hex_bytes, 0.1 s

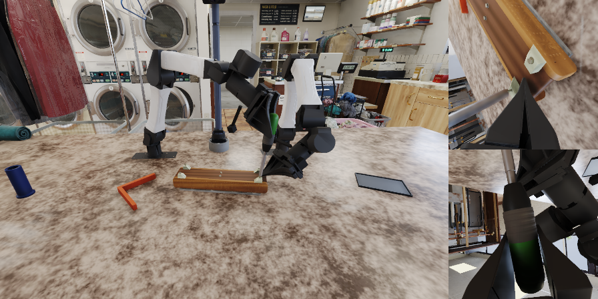R 133 198 553, 68 53 -51, 55 10 83, 33. L 125 346 578, -75 61 -25, 60 79 13, 0. Camera 1167, 0 41 91, 100 1 0

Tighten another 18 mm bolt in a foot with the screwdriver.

8087F57F7800800800B2B800800800800800800FFF
